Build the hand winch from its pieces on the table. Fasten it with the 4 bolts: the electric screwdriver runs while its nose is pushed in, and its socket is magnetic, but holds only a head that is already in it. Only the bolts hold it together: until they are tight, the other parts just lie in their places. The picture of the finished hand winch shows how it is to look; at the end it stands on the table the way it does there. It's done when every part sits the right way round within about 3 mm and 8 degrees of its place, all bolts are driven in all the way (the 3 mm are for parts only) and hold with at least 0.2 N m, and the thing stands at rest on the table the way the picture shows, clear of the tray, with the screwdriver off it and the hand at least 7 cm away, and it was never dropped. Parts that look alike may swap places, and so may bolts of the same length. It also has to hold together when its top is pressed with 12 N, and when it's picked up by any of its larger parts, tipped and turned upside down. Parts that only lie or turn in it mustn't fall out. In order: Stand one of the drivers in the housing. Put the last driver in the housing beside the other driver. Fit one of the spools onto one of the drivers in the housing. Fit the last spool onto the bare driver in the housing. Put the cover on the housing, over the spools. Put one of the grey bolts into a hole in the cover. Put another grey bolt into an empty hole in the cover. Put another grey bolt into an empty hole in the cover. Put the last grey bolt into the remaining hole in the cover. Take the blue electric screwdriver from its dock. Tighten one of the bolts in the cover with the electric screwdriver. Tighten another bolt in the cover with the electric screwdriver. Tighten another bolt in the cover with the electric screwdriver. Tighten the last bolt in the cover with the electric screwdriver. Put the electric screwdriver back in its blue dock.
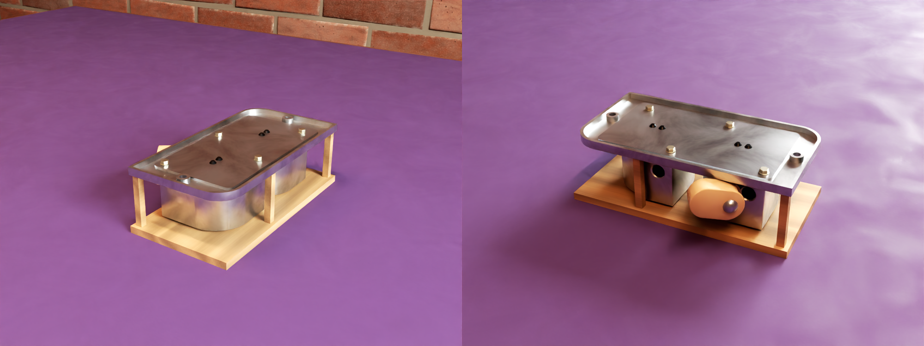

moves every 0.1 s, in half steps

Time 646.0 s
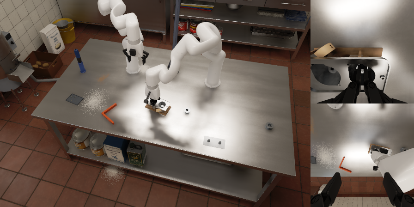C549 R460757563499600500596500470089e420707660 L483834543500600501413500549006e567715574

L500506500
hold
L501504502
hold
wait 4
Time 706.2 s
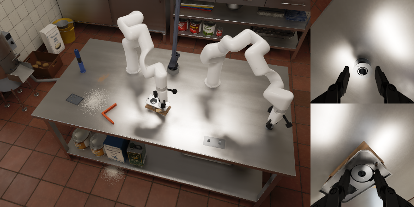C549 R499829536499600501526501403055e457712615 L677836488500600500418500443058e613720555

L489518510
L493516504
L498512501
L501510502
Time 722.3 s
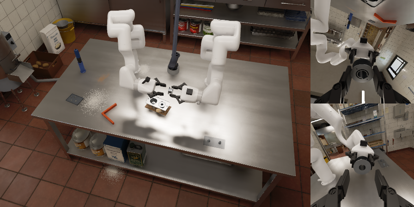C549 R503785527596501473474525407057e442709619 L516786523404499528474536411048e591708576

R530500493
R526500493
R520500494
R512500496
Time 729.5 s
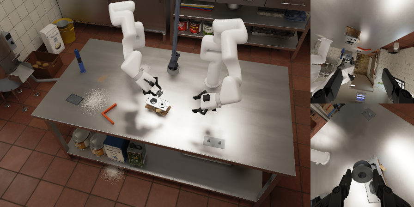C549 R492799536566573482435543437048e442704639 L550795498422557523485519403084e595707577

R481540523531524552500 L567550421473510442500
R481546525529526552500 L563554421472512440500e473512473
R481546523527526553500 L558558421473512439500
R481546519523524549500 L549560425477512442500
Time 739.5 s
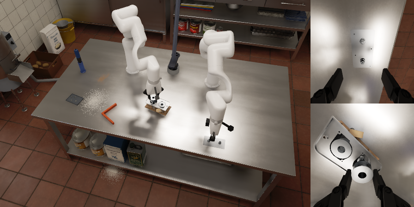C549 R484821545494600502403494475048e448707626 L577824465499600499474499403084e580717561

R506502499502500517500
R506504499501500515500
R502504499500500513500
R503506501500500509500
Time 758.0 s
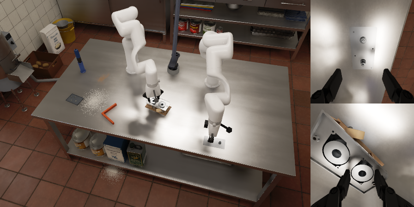C549 R484829545501600501403501477055e448708623 L575830465500600500474500403087e579719559

L489546501
L488548504
L490542503
L496532500
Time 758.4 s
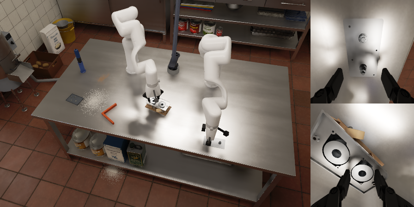C549 R484829545501600501403502476055e448708623 L573840466500600501474501403082e576722555

L496520497
L497514499
L498510501
L500506500
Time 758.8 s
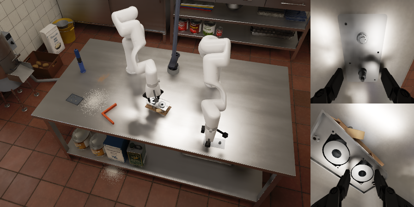C549 R484829545501600501403502476055e448708623 L573843466499600500474500403082e576724554

hold
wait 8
L500500500500500500468
L499500498
hold
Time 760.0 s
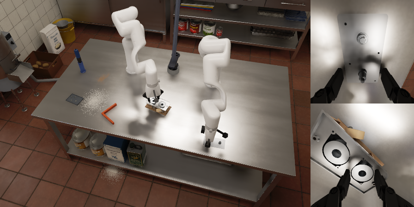C549 R484829545501600501403502477055e448708623 L573844466499600500474500403082e576724553

hold
hold
hold
hold
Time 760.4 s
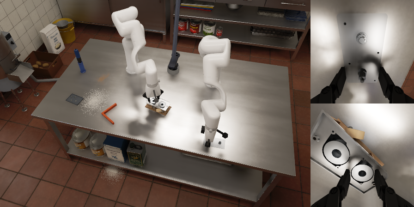C549 R484829545501600501403502476055e448708623 L573844465499600500474500403071e576724553

hold
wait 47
R500498500
R500492500 L503492501
R500482500499498498500 L503482501
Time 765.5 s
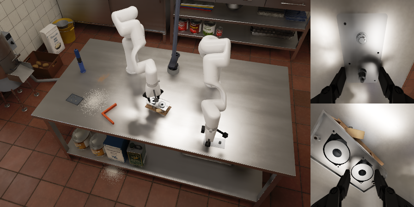C549 R484828545502600501403502476055e448707623 L573843466499600501474500403071e576724554

R502472499496496493500 L498466501499500503500
R503466496495492487500 L491456505502500508500
R502458495491484478500 L482446518506500515500
R504450494487478471530 L474440529507500523500
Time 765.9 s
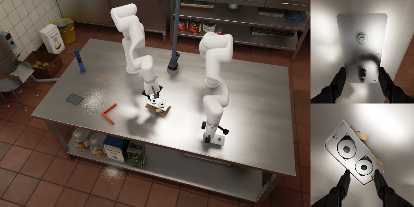C549 R485820545514599496406512467055e446705630 L570833469491600503474500403071e579720557

R504446494482474460500 L460434541510500533500
R507444492477470456500 L450436551512500541500
R505444488474470453500 L439434561516500548500
R510440488470470450500 L435432562516500553500
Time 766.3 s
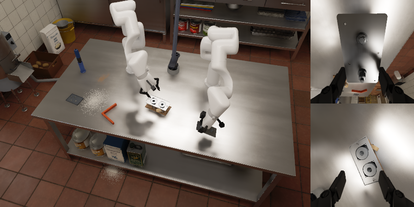C549 R486808542547587486423532444078e443704640 L559820480461591511474501403071e587713565

R507444487466470450500 L433432566516500553500
R508444485462472452500 L433434570517500554500
R507444478460474453500 L431436571517502554500
R510446475458476454500 L433440566517500554500
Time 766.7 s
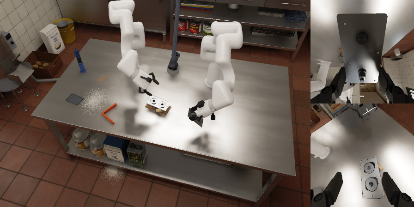C549 R488796539576561477449535421085e441703643 L544806494430568520474502404071e592709573

R512458471456480453500 L431438567517500554500
R514470470456484453500 L435440570517500554500
R517490471455486456500 L432442569517500554500
R518504473457490459500 L432450569516500553500
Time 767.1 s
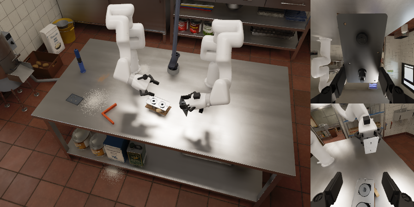C549 R491790533593525473468518407085e440705632 L529794509410534527473503404071e594707577

R525518478464494465500 L435456567514500549500
R526518480472496472500 L442462561513500543500
R529518487481498481500 L451472550512500537500
R529514490488498486500 L461480538508500529500
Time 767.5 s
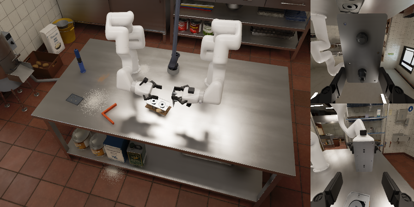C549 R497794529596503472472506404085e440710616 L517787521404504528472503404071e593707577

R528506493 L481490521
R522504495 L493496508503500505500
R513500495
L500500500
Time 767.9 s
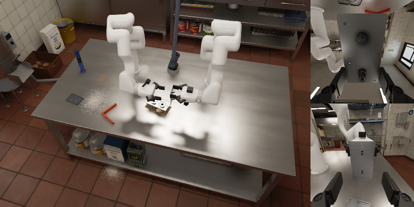C549 R501795528596501473473505404085e441712612 L516786523404499528472503404071e593707576

hold
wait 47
R500500500500500500496
R506502499
R514502497
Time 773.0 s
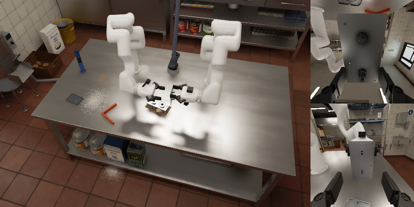C549 R501795527596501473473505404081e441712612 L516786523404499528472503404071e593707576

R522500495
R526498493
R530500493
R531500491
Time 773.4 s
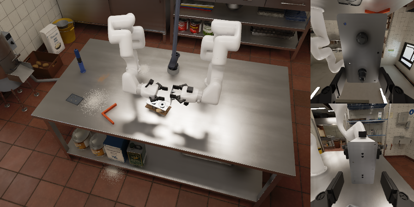C549 R507795526596501474474505404081e443712611 L516786523404499528472503404071e593707576

R527500491
R528500493
R524500494
R516498496
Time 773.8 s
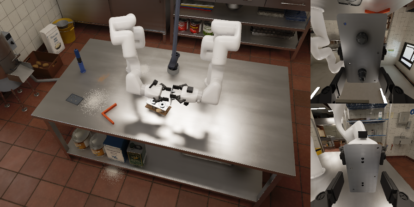C549 R513795525597501474474505404081e444713610 L516786523404499528472503404071e593707576

R510500497
R511500499
R505502497
hold
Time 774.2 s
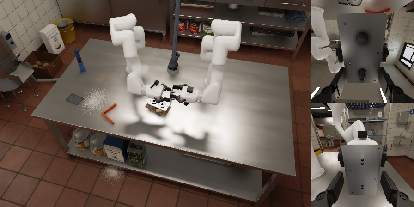C549 R514795524596501473473505404081e445713609 L516786523404499528472503404071e593707576

hold
hold
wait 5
R500500500500500500470
hold
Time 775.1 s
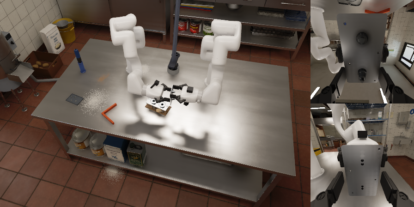C549 R514795524596501473473505404077e445713609 L516786523404499528472503404071e593707576

hold
hold
hold
hold
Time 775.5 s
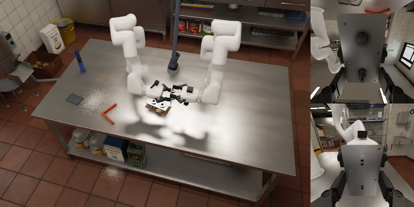C549 R514795524596501473473505404071e445713609 L516786523404499528472503404071e593707576

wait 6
L500500500498500501514
L500500500498500501513
hold
R500498500
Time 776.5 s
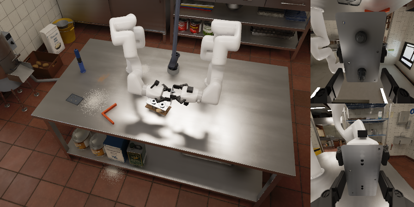C549 R514795524596501473473505404071e445713609 L516786523404499528472502404085e593707576

L500500500
hold
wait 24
R498498501 L503500501
R490496503501500502500 L510500497
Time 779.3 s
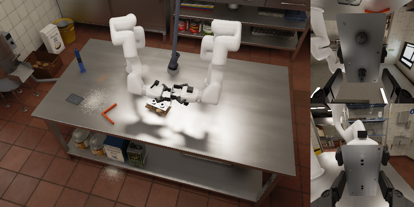C549 R514795524596501473473505404071e445713609 L516786523404499528472502404084e593707576

R482490505501502506500 L520500494
R476478506506502515500 L528498493
R474466511510500524500 L532498493498502496500
R470450516516500535500 L539500489494502492500
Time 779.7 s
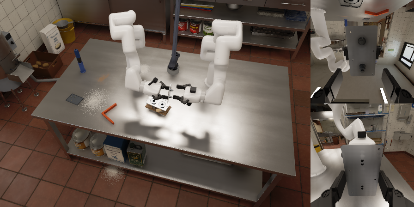C549 R510790526596512473472506404071e444709618 L521786522404500528472502404084e594707576

R467448524521500545500 L543502487487502484500
R467448528521502554500 L544506489479502477500
R465466532525504561500 L541506492473504469500
R464494534526504563500 L542510499466508459500
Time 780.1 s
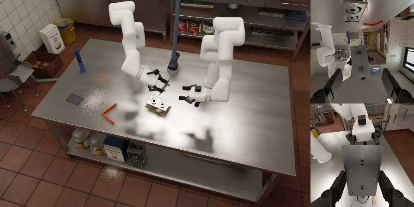C549 R502781532583551477467511406071e442704640 L531787519406520528470493405084e597705583

R465524532523506562500 L541510501463510454500
R468558530524506564500 L542510503461512450500
R474578524523506562500 L542514503460514449500
R476596519523508562500 L542514503461518446500
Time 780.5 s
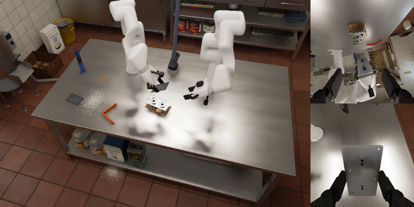C549 R495791538550585486458510410071e443703643 L540789519422558524457479412084e600703599

R481596512520508562500 L541514506464520447500
R487594509518506556500 L541514506465522446500
R490584507513506547500 L542516508468524447500
R495574507512504537500 L543516509472524445500
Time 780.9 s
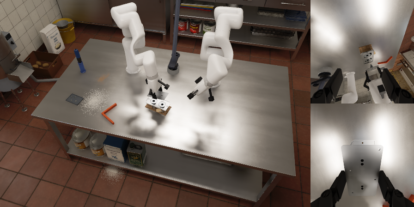C549 R492811540512599496450503414071e446705630 L550792520453587515436479426084e602704610

R499558507508502525500 L541516510474524446500
R498540505505502513500 L536512509477524451500
R501524502501500506500 L532512506483520457500
R500512500 L527510504486516464500
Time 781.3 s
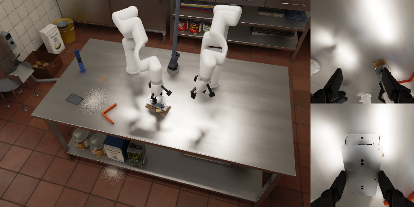C549 R491820541500600500449500414071e448707623 L559795521488599504420493440084e601705616

L519508506492512475500
L509504504495506487500
L504502503
hold
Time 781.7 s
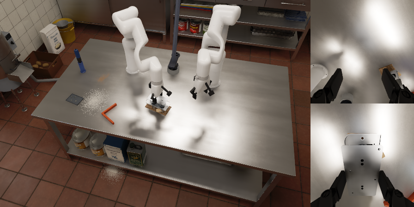C549 R491821541500600500449500414071e449708623 L561795522499600500417500445084e600705618

hold
hold
R500498500
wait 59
R500502500
R500506500502500499500
R500512500
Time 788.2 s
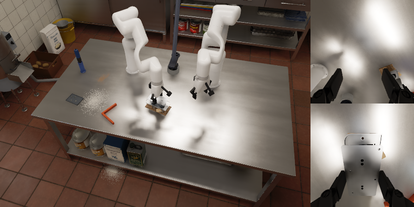C549 R491822541500600501449501414071e449708622 L561796522500600500417500445084e600705618

R501514497
R501516497
R502518499
R500518500501502502500
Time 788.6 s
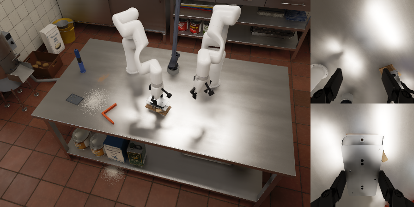C549 R492826541500600501449501414071e449709620 L561796522500600500417500445084e600705618

R500514500
R500506500500500500500
hold
hold
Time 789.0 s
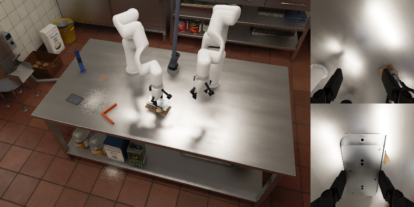C549 R492827541500600501448501414071e449709618 L561796522500600500417500445084e600705618

hold
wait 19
R499500498
R499502498
R499504498
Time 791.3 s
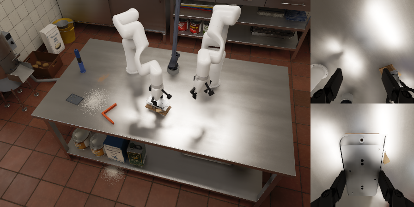C549 R492828541500600501448501414071e449709618 L561796522500600500417500445084e600705618

R500504500
R500504500
R501504502
R501504502
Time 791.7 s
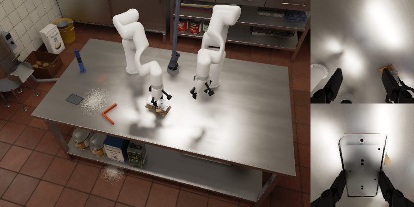C549 R492829541500600501448501414071e450710617 L561796522500600500417500445084e600705618

R500504500
R500504500
R500504500502500499500
R500500500500500500500
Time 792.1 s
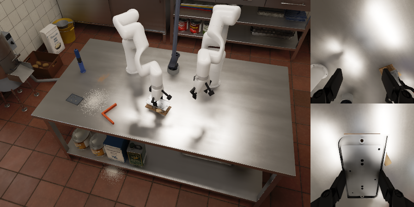C549 R492829541500600501448501414071e450710617 L561796522500600500417500445084e600705618

R500500500500500500500
hold
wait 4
R500500500502500499514
R500500500502500499507
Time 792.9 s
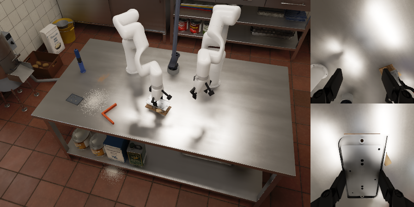C549 R492829541500600501448501414071e450710617 L561796522500600500417500445084e600705618

hold
hold
hold
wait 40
R500498500
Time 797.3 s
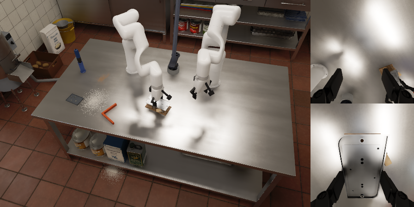C549 R492829541500600502448502414078e450710617 L561796522500600500417500445084e600705618

R498492501
R494482501
R484476504500506500500
R472472507500512500500
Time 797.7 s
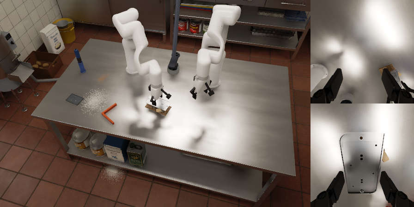C549 R490826541500600502447502415078e449709620 L561796522500600500417500445084e600705618

R455466509500518500500
R440462510500524500500
R421470513501530502500
R409478520501536502460
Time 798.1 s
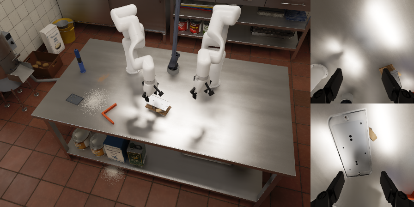C549 R478819543500600501433501426078e445705629 L561796522499600500417500445084e600705618

R402482523500538500460
R400486524500538500460
R394490525500538500460
R396490524500538500460
